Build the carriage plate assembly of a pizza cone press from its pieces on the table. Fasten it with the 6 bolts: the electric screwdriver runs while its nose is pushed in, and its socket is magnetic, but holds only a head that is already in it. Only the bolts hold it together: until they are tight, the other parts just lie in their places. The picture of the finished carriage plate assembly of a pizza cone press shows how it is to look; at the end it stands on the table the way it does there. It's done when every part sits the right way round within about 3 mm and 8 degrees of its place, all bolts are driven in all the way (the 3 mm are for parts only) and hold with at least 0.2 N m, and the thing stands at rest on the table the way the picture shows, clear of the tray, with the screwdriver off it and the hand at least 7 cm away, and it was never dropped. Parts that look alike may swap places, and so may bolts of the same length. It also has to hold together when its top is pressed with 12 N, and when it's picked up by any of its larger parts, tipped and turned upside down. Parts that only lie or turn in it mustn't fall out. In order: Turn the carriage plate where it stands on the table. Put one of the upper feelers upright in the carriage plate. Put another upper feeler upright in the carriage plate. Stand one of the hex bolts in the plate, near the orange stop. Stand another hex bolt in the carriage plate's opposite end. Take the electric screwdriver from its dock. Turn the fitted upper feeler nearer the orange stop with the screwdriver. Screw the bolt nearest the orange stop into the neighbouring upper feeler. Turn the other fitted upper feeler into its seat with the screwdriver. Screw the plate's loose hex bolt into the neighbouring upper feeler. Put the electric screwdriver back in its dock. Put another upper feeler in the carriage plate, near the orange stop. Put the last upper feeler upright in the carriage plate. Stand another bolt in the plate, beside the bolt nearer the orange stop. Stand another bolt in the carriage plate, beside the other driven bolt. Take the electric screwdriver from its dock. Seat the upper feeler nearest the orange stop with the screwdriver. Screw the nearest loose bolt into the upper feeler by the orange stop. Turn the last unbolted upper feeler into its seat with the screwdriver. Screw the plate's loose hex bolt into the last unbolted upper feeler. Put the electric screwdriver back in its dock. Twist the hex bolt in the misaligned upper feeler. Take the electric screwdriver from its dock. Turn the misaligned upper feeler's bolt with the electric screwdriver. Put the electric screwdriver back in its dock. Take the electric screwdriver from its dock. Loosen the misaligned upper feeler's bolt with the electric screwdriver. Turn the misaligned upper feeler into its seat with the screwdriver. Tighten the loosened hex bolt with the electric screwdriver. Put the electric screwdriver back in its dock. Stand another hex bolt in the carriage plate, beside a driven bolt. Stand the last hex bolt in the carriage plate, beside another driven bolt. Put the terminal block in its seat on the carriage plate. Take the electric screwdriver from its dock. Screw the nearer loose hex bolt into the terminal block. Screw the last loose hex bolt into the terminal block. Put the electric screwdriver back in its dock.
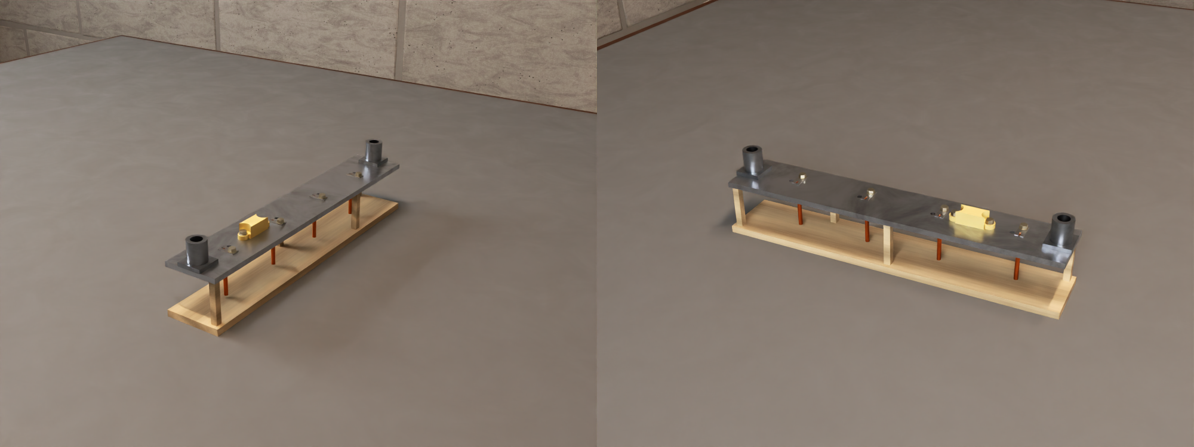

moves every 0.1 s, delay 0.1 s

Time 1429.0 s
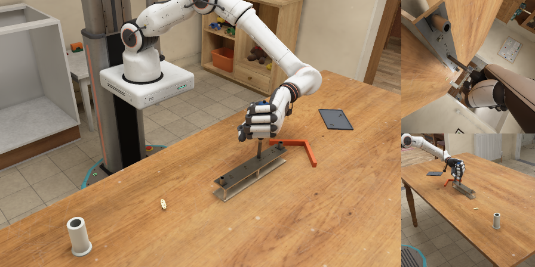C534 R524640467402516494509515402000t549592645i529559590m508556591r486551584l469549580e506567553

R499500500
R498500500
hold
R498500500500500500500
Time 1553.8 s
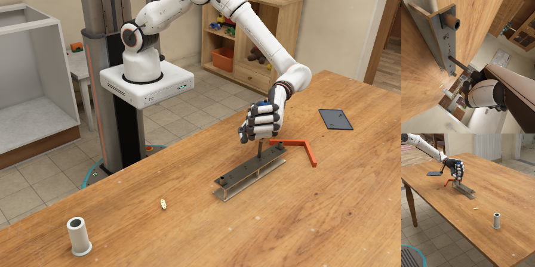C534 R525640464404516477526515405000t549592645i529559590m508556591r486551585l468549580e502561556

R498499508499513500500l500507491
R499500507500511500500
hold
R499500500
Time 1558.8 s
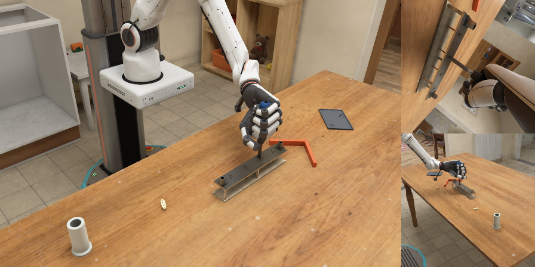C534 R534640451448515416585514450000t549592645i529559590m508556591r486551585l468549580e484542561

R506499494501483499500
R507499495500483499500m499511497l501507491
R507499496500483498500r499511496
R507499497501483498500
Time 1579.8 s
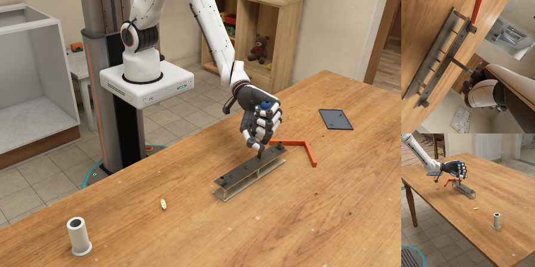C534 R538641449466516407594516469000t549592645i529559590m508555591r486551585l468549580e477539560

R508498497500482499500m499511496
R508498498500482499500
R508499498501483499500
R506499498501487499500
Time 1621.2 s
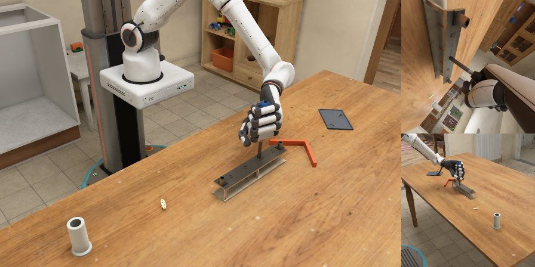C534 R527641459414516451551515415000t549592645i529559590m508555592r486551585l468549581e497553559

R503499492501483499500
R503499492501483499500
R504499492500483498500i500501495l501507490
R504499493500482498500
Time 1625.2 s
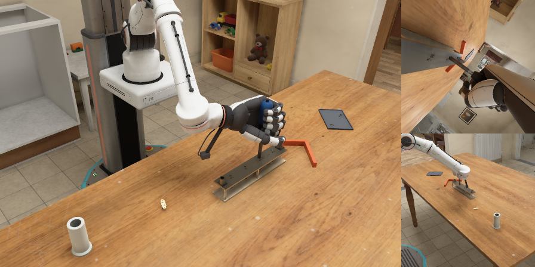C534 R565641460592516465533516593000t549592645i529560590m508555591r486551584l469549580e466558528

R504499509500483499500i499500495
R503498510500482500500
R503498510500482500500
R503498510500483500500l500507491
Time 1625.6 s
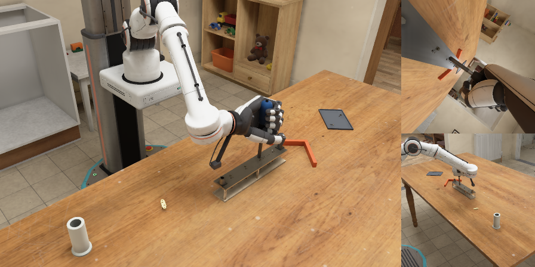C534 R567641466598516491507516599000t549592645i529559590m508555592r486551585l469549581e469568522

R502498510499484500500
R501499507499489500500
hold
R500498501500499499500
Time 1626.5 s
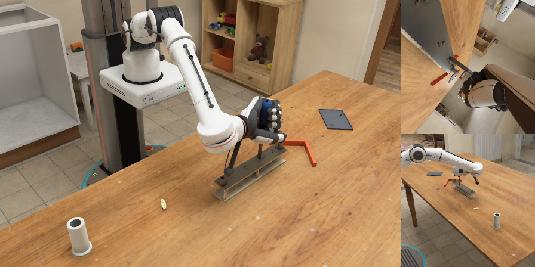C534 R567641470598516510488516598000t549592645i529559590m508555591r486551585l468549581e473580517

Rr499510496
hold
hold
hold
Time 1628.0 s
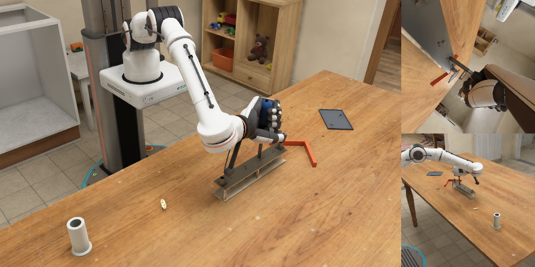C534 R567641470598515510488516598000t549592645i529559590m508555591r486551585l468549581e473580517

R499494497500508501500
R499496494500512501500
R498497493500514501500
R496498493501514502500
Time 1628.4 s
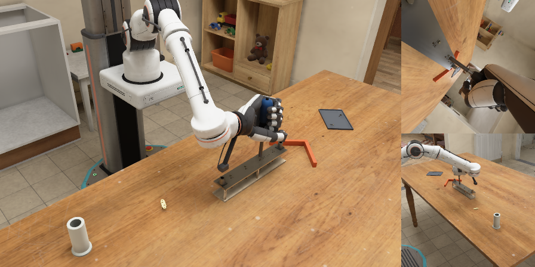C534 R567639467599514497501516599000t549592645i529559590m508555591r486551585l468549581e471574519

R496497494501514502500
R496498494500515502500
R495498493500515502500
R495498493500514501500
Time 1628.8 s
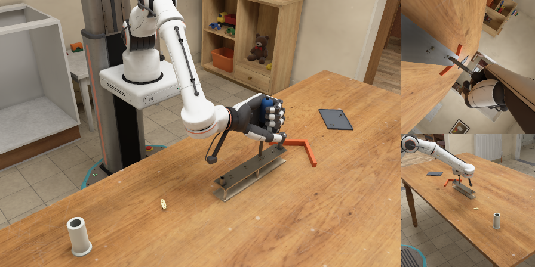C534 R566639462596515475523515596000t549592645i529559590m508555591r486551585l468549581e468563524

R495498494501514501500
R495498494501514501500
R495498495500514502500
R495498495500515502500
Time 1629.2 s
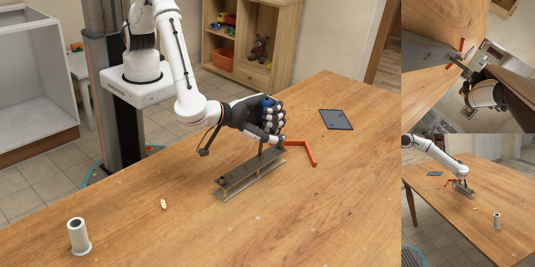C534 R564639458588515455543515589000t549592645i529559590m508555591r486551585l468549581e465556529

R495498495501515501500
R494499495501514501500
R493499496501514501500
R493499496501514501500
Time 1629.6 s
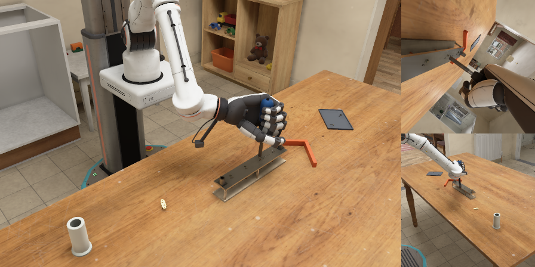C534 R562639454578516439559515579000t549592645i529559590m508555591r486551585l468549581e464549535

R493498497500514501500
R492498498500514501500
R492497499501515500500
R493497499501515500500r498510496
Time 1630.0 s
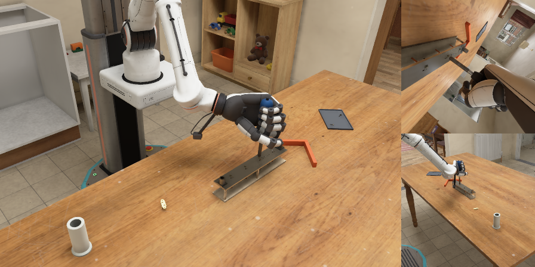C534 R558639451561516422576515563000t549592645i529559590m508555591r486551585l468549581e464544541

R493498500501514501500
R492498499501514501500l501507490
R492498498500514500500
R492499497500515500500
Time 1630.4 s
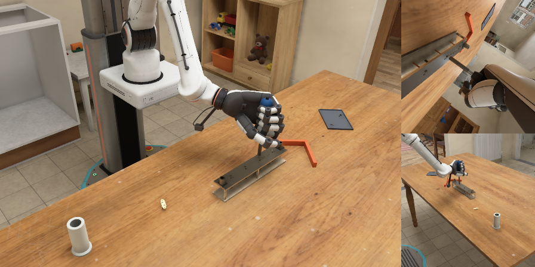C534 R554639449543517411588515545000t549592645i529559590m508555591r486551584l468548580e465540548

R492498499501515500500
R492497500501514500500
R492498501500514500500l500507491
R492498501500515500500
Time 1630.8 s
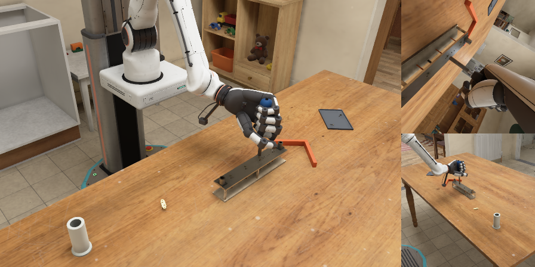C534 R550639448523517404596515525000t549592645i529559590m508555591r486551584l468548580e466538552

R492498502501515500500i499501496
R492498502501515500500
R492498502500515500500
R493497502500515500500
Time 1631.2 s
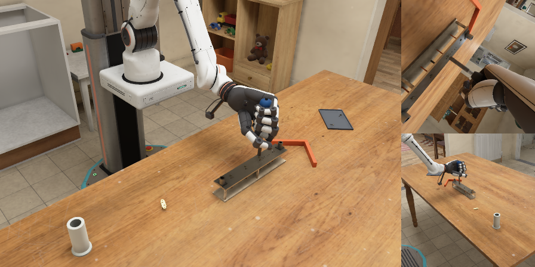C534 R545639447501517401599515503000t549592645i529559590m508555591r486551584l468548580e469537557

R493497503500514500500
R493497503501515500500
R493498503501515500500l501508491
R494498503500515500500
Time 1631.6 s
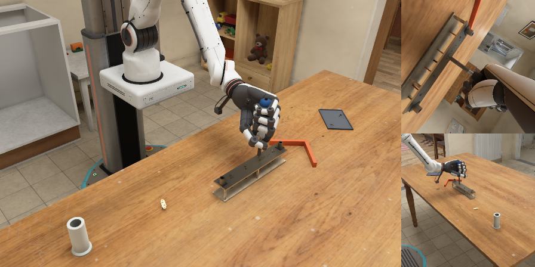C534 R541639448480518404597515482000t549592645i529559590m508555591r486551584l468548580e473537560

R494498504500515500500r499511496
R494497505500515499500
R494497505500515499500
R493498505500515500500i500500495
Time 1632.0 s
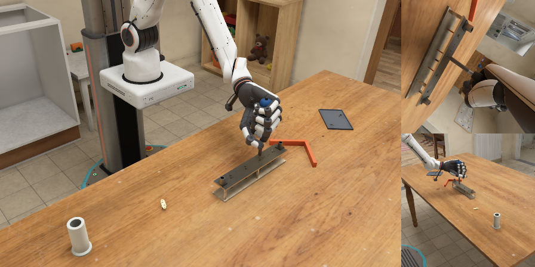C534 R537639450462518409592515464000t549592645i529560590m508555591r486551584l469548580e478538561

R494498505500515500500
R494498506500515500500
R495498507500515500500
R495498507500515500500
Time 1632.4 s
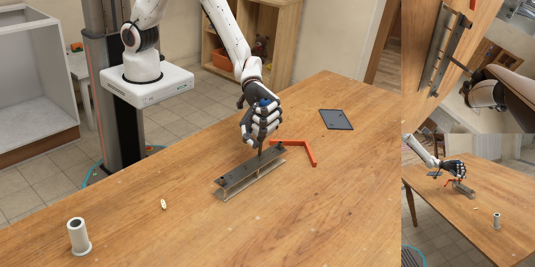C534 R533640453441518422581515443000t549592645i529559590m508555591r486551584l469548580e483541562

R495497506500515500500
R496497506500515500500
R496497506499515499500
R496498506499515500500m499512497
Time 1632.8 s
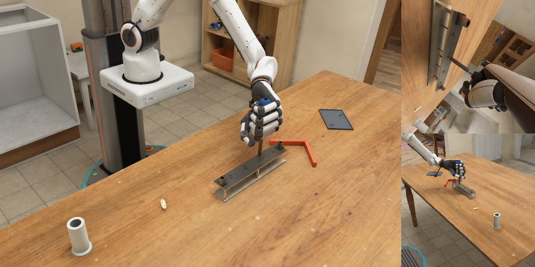C534 R530639456425518436566516427000t549592645i529559590m508555591r486551584l469548580e489545562

R496498506500515500500
R497498506500515500500r498511497
R498498507500515500500
R498498507500515500500
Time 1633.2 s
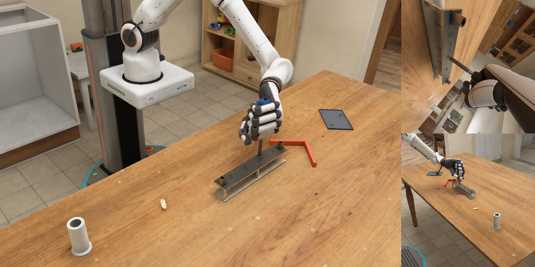C534 R527640460413518454549516414000t549592645i529559590m508555592r486551585l469548580e495550560

R498497507499515499500l500507491
R498497507499514499500
R499498507500514500500
R500498507500515500500
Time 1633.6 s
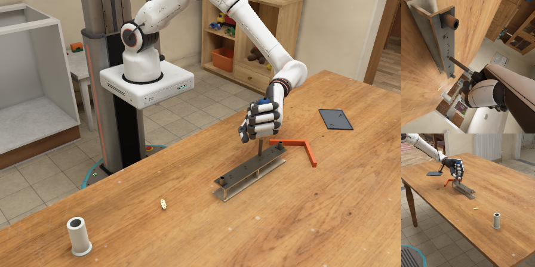C534 R526640464405519474529516406000t549592645i529559590m508555592r486551585l468548580e500557558

R501497507500515500500
R501497506500513500500m498511496
R499497504499510500500
R498497502499506500500i499501495r499511496
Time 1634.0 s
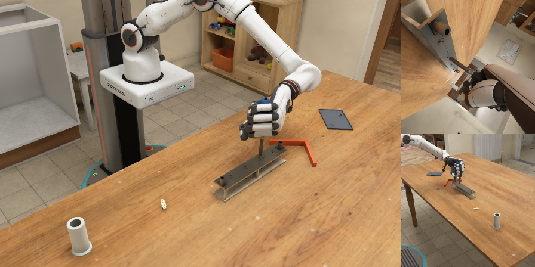C534 R526639468402519491512516402000t549592645i529559590m508555592r486551585l468548580e505565554

R499497501500503500500l501508491
hold
hold
hold
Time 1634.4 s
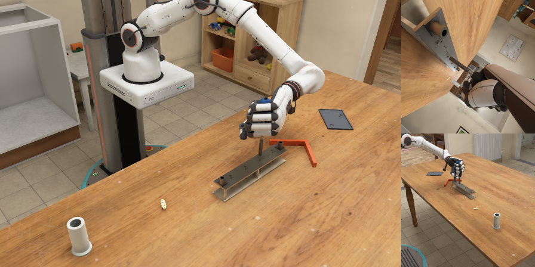C534 R525639469402518497506516402000t549592645i529559590m507555592r486551585l469548580e506568553

hold
hold
Rm499511497
hold
hold
Ri500501495
Rm500511496
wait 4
Rr498510496
Rl500508492
Rm498511496
hold
R499500500
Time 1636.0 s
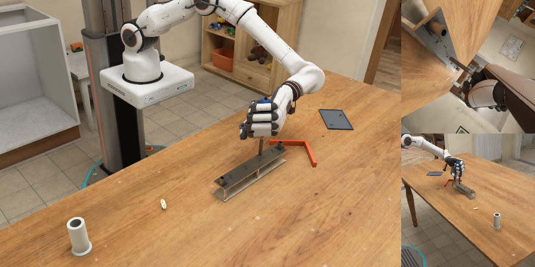C534 R525639469402517497506516401000t549592645i529559590m508555592r486551585l468549581e506568553

hold
R498501501499500500500l500507491
R497502501
hold
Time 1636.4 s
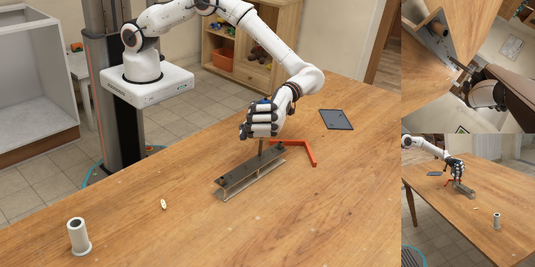C534 R525640469401517497506515401000t549592645i529559590m507555592r486551585l468549581e507569553

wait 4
Rm499511496r499510496l501508491
R499499500501501499500
hold
R499500499500500499500
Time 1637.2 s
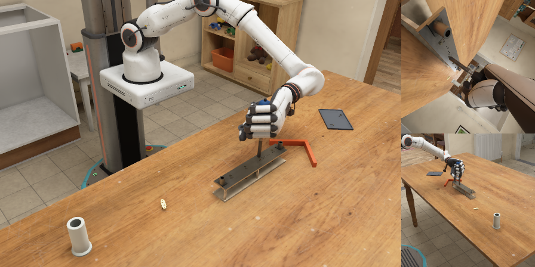C534 R525640469401517498505516401000t549592645i529559590m508555592r486551585l468549581e507569553

hold
R499500500
R499500500
Rm500511496
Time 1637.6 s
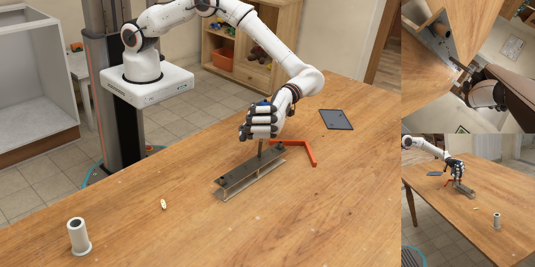C534 R525641468401517497505516401000t549592645i529559590m508555592r486551585l468549581e507569552

R499499501
R499499501
R498500501
hold
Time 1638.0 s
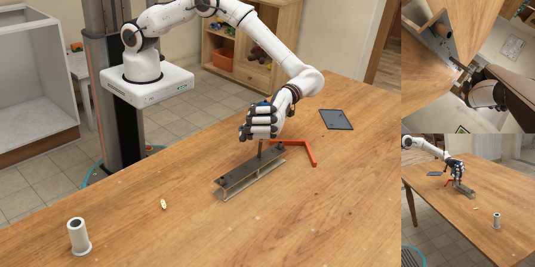C534 R525641469401517497505516401000t549592645i529559590m508555592r486551585l469549581e507570552

R498500500
hold
Rm498511496l500507490
hold
R499499500
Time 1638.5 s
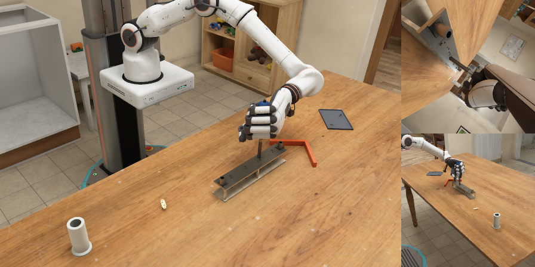C534 R525641469402517497505516401000t549592645i529559590m508555592r486551585l469549581e507569552

hold
R499499499500498500500r499511496
R499499498500496500500
R499499497500494500500l501508491
R499499496500493500500
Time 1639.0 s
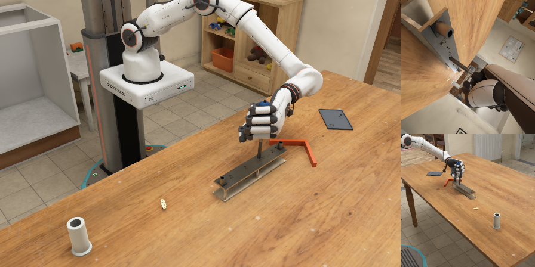C534 R525641468402517495508516402000t549592645i529559590m508555591r486551584l468548580e506568553

R498499497499493499500
R498499497499493499500
R499499496500493500500
R499499496500493500500
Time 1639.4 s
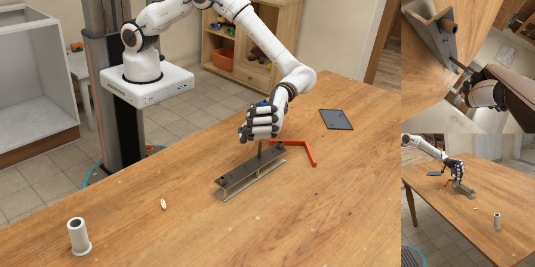C534 R525641466403517484519516403000t549592645i529559590m508555591r487551584l469548580e504563555

R499499497500495499500
hold
Rl500508492
hold
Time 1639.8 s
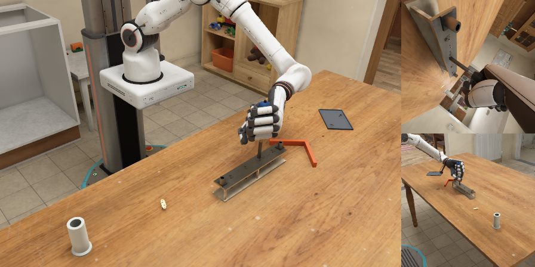C534 R525641464404518477526516405000t549592645i529559590m508555591r487551584l469548580e502561556

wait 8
Rm499511497r498511496
hold
hold
R499499499499497500500
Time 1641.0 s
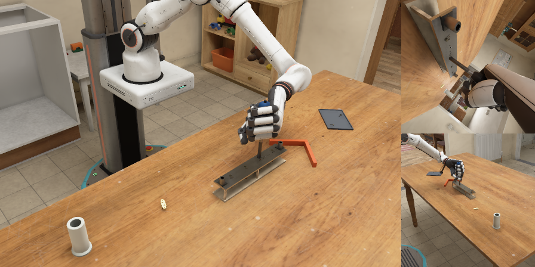C534 R525641464404517477526516405000t549592645i529559590m508555592r486551585l468549581e503561556

R499499496499490500500
R500499493499485499500l500507491
R500499492500484499500m500511496
R501499492500483499500
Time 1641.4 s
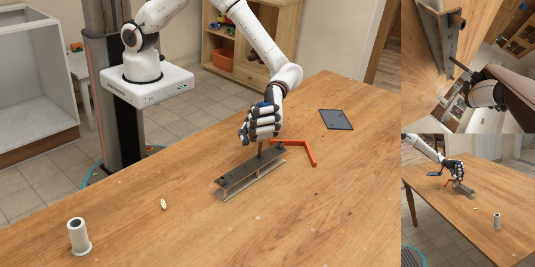C534 R526641462408516465537515408000t549592645i529559590m508555592r486551585l468549581e500556558

R501499492500483499500
R502499492500483499500m499511496
R502499492500483499500l501508491
R503500492501482499500
